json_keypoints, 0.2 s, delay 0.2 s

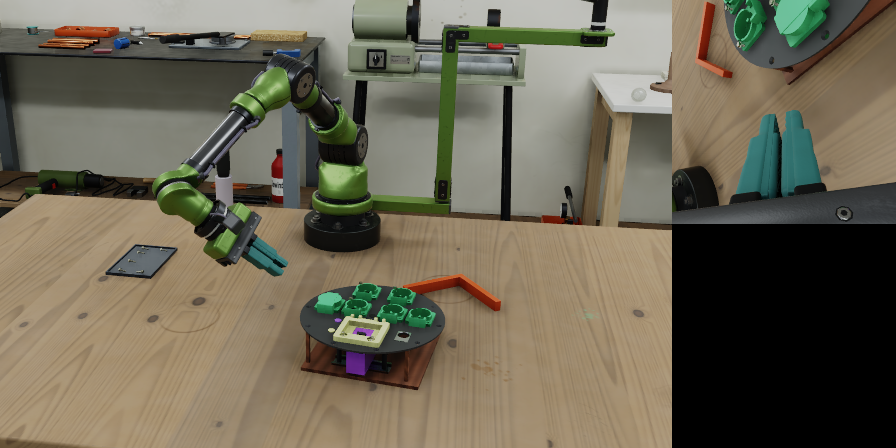R 420 -55 872, -25 71 -66, 73 -31 -61, 6. Camera 1726 242 1466, -92 -14 -36, -15 99 1
{"arm": {"points": [450.1, -140.3, 950.4, 410.0, -51.0, 879.8, 429.2, -59.1, 863.5]}}

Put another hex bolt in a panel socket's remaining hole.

{"arm": {"points": [476.4, -98.9, 946.7, 427.8, -4.5, 888.4, 458.1, -3.6, 874.2]}}
